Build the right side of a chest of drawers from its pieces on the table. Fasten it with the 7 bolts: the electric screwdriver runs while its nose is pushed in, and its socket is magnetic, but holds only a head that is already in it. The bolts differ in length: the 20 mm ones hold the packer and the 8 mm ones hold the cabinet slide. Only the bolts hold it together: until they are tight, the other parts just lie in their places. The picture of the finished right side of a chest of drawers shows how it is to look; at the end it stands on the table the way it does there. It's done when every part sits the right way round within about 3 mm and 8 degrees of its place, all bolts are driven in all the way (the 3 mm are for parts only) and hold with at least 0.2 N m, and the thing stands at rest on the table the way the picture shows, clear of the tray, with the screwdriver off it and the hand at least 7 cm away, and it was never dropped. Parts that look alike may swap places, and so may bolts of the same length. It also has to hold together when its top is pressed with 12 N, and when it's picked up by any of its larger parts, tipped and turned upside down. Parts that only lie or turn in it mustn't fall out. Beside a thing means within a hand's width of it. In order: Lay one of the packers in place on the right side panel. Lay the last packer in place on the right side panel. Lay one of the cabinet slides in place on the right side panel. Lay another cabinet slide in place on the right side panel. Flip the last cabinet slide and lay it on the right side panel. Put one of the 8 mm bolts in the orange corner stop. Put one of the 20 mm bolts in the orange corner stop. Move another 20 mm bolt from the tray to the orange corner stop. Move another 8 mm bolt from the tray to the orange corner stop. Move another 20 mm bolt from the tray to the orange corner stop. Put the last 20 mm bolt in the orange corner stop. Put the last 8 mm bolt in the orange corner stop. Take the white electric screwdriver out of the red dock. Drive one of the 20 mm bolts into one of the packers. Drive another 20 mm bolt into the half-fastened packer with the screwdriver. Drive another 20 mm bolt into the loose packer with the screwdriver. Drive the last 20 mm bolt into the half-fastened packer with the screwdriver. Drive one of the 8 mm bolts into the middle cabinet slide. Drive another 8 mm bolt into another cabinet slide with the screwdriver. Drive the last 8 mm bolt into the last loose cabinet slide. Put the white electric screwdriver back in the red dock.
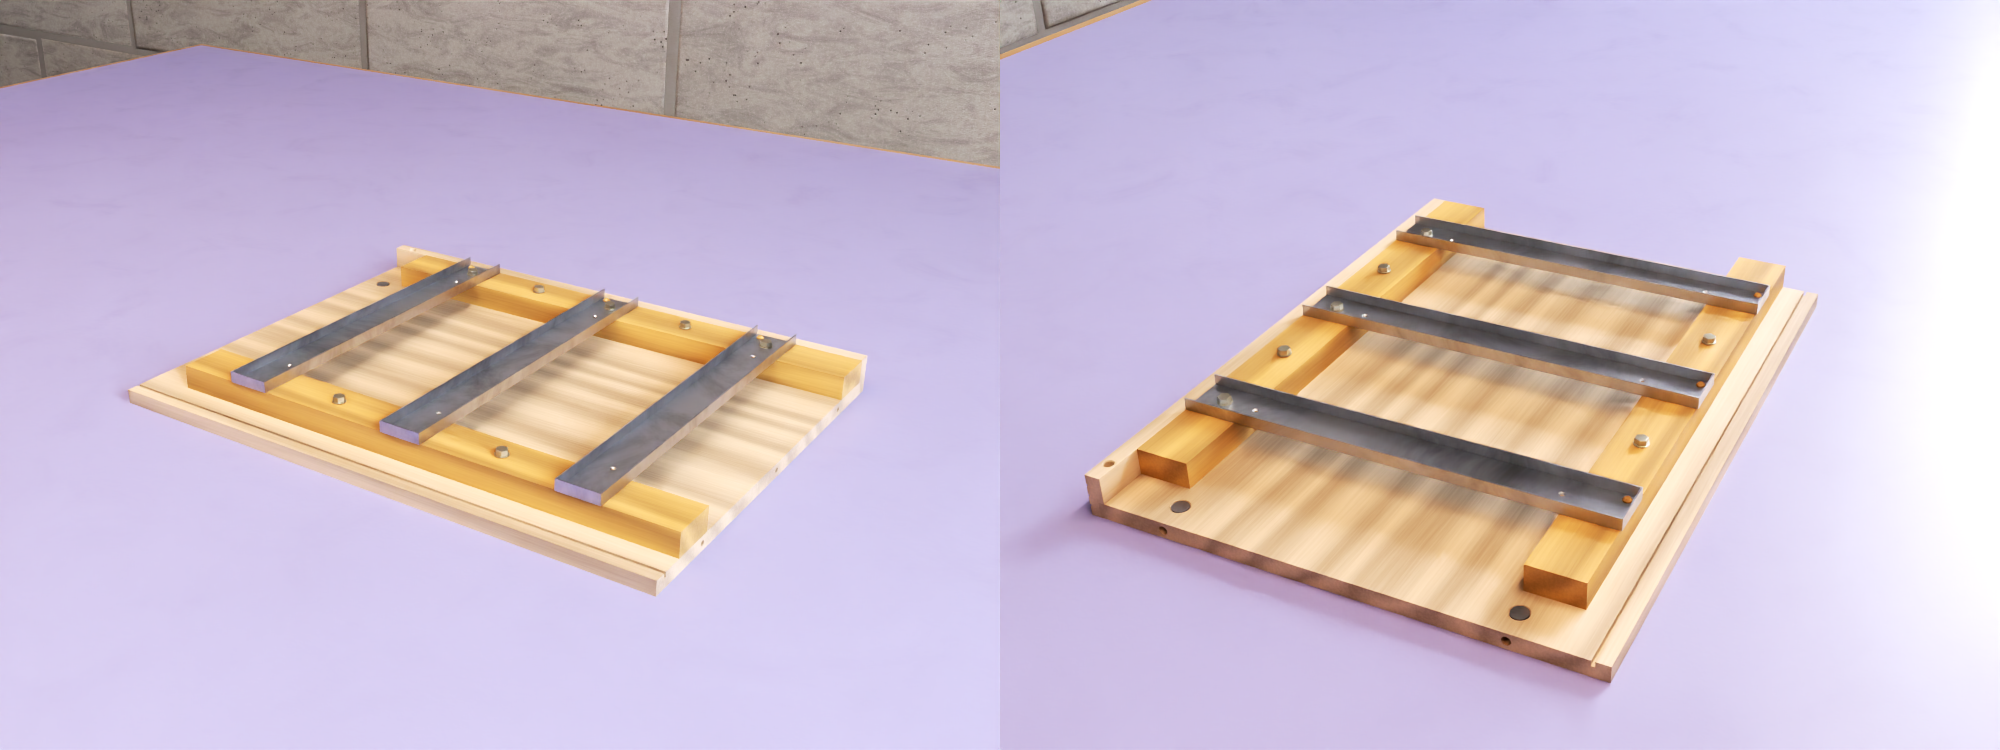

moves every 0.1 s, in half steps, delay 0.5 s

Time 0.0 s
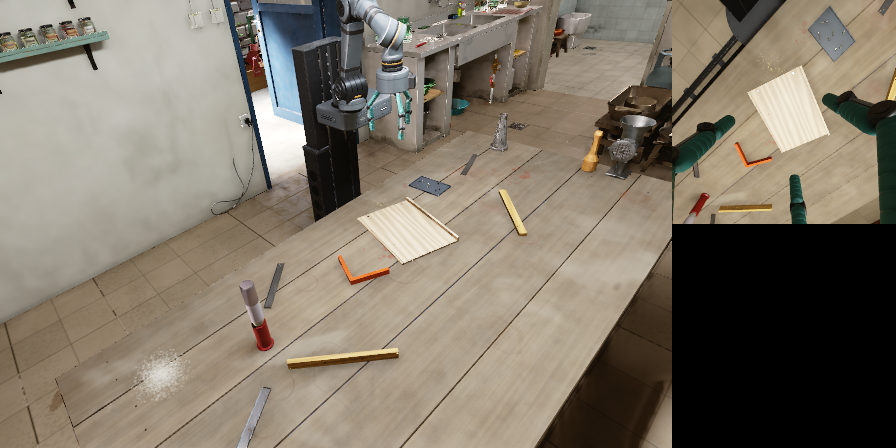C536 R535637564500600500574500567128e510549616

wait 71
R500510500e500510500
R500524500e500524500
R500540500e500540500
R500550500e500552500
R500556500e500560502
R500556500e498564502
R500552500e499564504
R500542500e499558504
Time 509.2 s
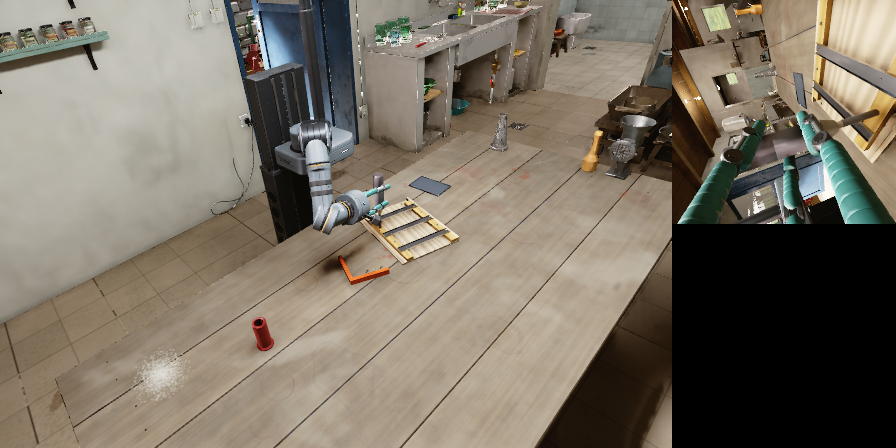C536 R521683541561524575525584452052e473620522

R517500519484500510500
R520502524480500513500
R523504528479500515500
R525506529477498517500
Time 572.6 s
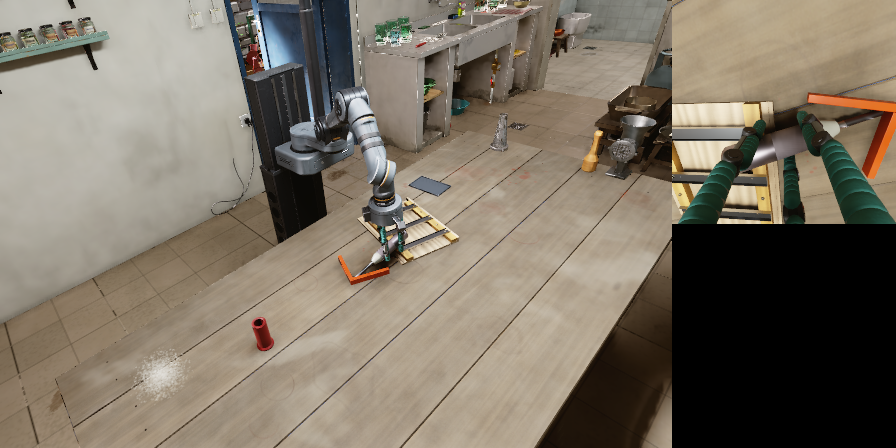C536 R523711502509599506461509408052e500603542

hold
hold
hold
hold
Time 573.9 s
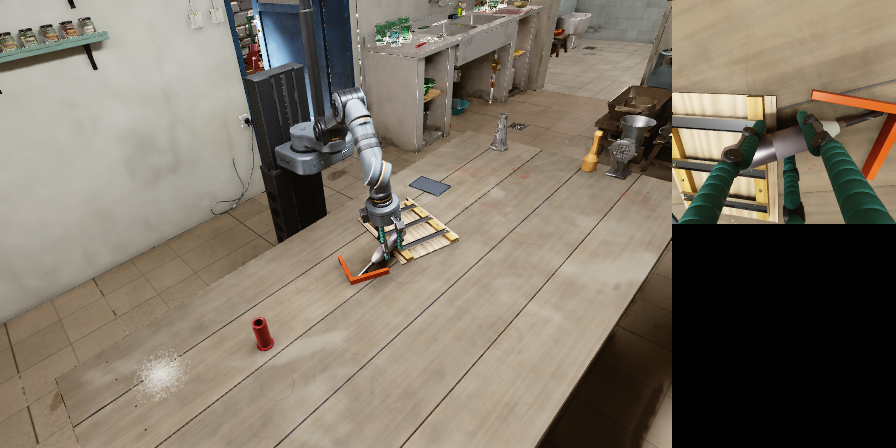C536 R523712502510599509463512408052e500604541

R490504490
R489504488
R490504490
R490504490
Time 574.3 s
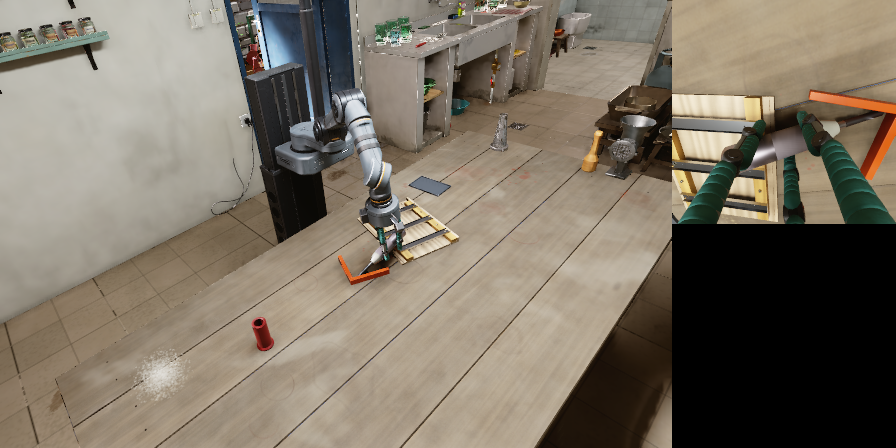C536 R522712502510599509463512408052e500604540

hold
R495502495
R498500498
R501494504497496497500
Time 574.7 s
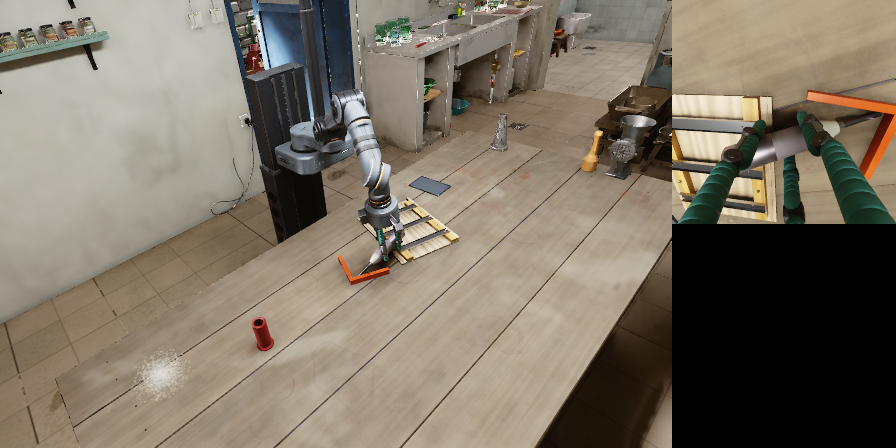C536 R522712501510599509463512408052e499605540

R503492503
R508488508
R513484513
R515480521
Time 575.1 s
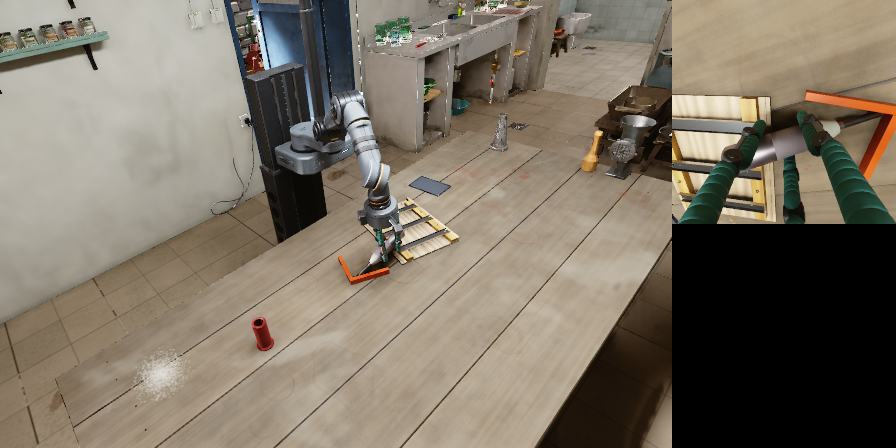C536 R522712502510599510463513408052e499604540

R516474525
R514472526
R513478522
R509486514
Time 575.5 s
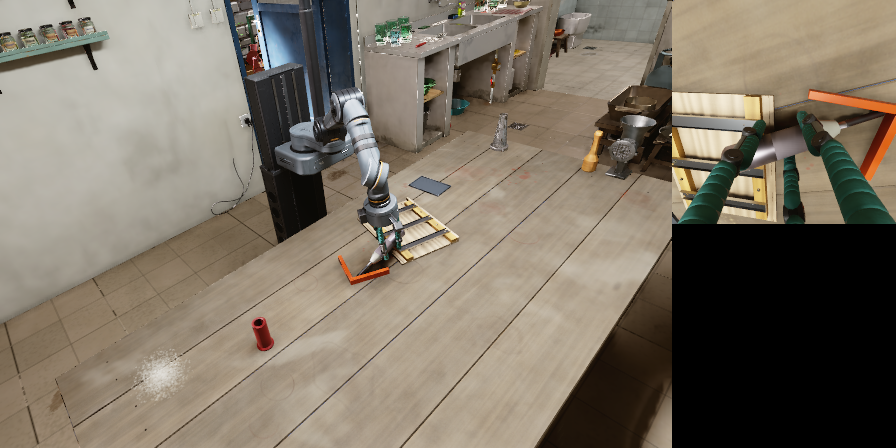C536 R523711503512599509464512407052e500602542

R503492505
hold
hold
hold
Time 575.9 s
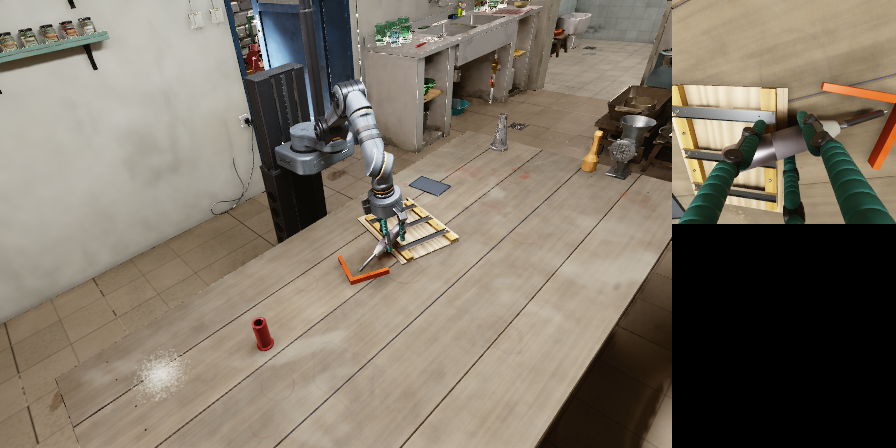C536 R526706508511599508464512407052e501598547

hold
hold
hold
hold
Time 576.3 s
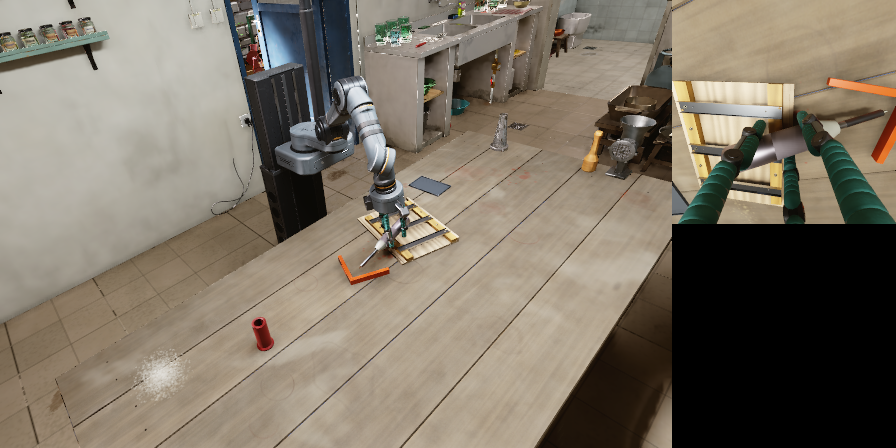C536 R527705509511599509464512407052e502597547

R500496502
R501496504
R504492509503500497500
R511484520507498494500
R518474535512498491500
R526464554519496485500
R533456564522494481500
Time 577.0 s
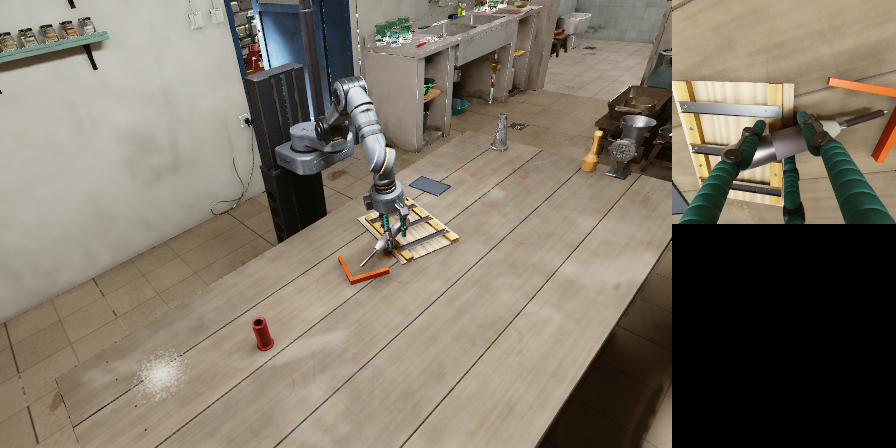C536 R527705509511599509464512407052e502597548

R536452570526494478500
R535452572527494475500
R532454569527494475500
R532454569529494475500
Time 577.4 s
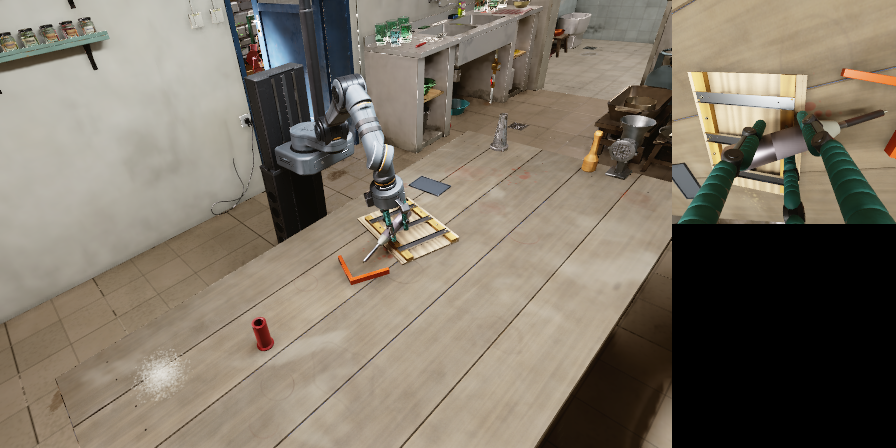C536 R531700517518597518467523408052e500595549

R531456567529494475500
R529458565527494473500
R529460565527494473500
R527462564527496473500
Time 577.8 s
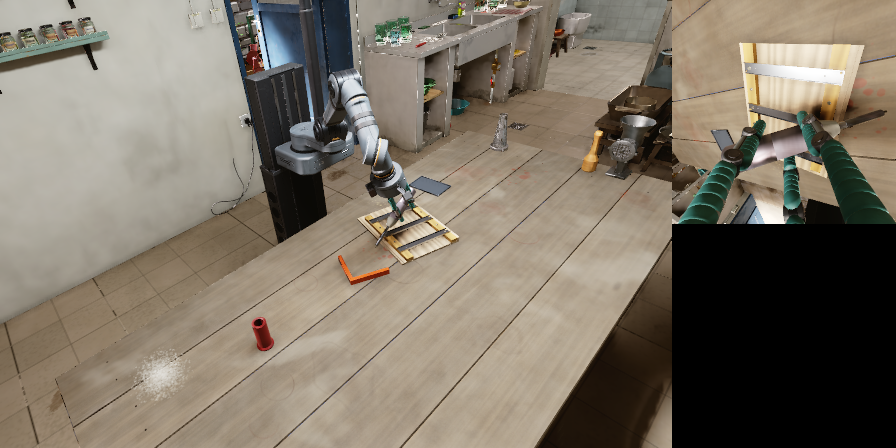C536 R539690532533587536478545413052e497592550

R526466560527496475500
R523468558527494475500
R523472558527494473500
R522476554527496473500
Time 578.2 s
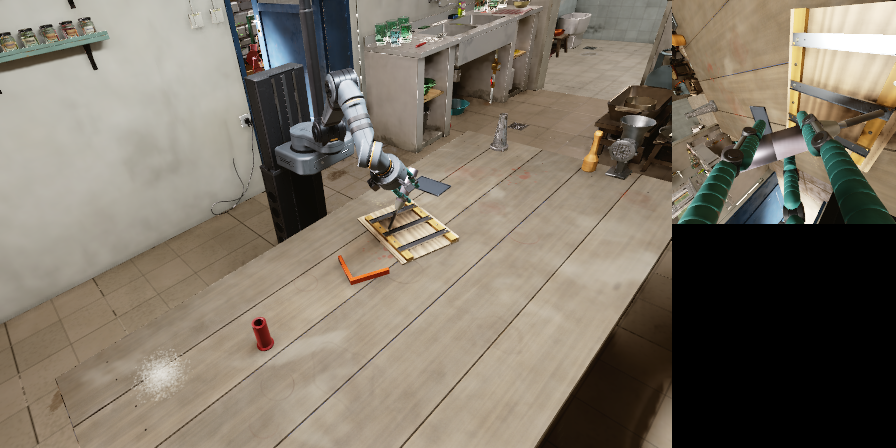C536 R545681546547570554492564424052e496592549

R522480552525498476500
R519486549522498479500
R517494539518498482500
R512504526513498487500
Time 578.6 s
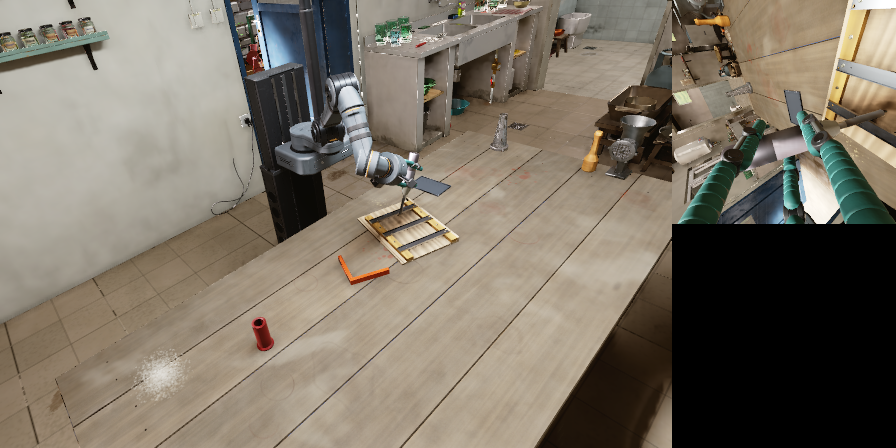C536 R551675559556548567509577437052e496595546

R503514516506498492500
R500520508503500497500
R499524504
R500522500
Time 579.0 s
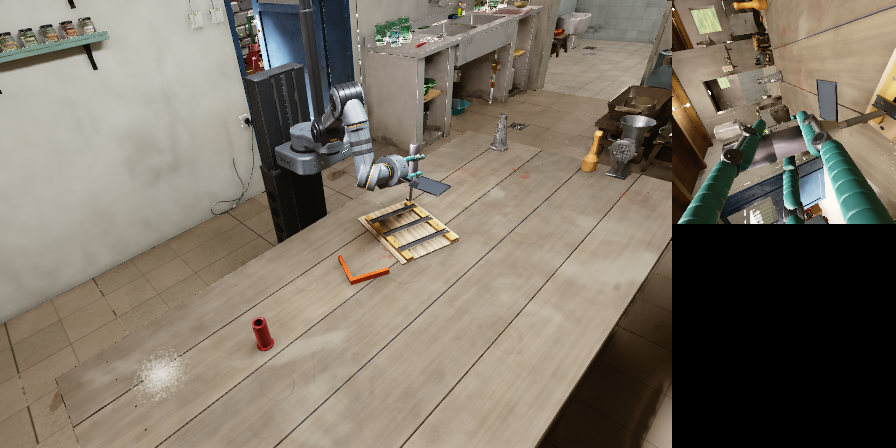C536 R555672569561526574524584451052e499602541

R500516500
R500510500
R498504500
hold
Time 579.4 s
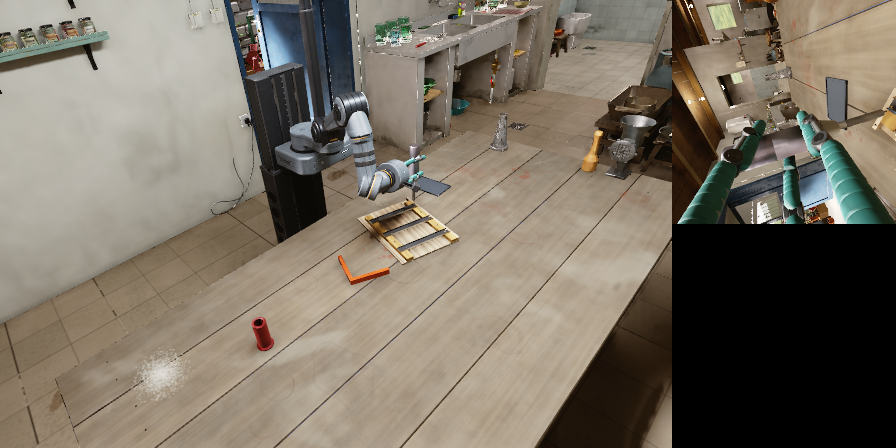C536 R556676572562521576527585454052e501607538

hold
R500500500
hold
R500498500
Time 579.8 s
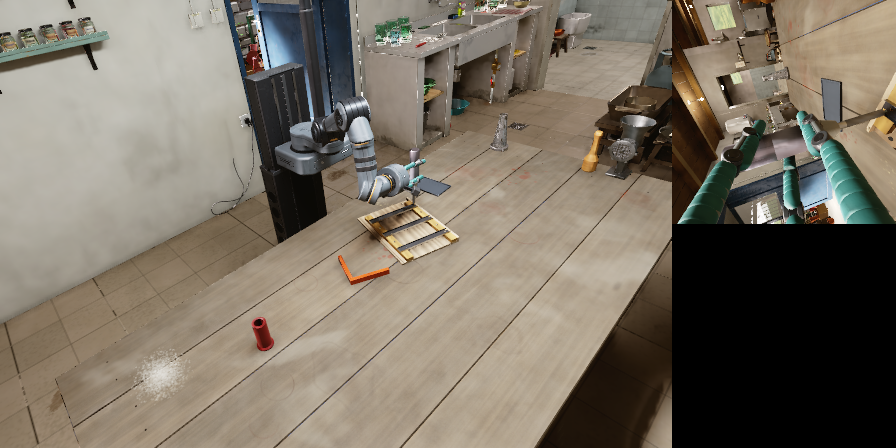C536 R556679572562521576527585454052e502609537

hold
hold
hold
hold
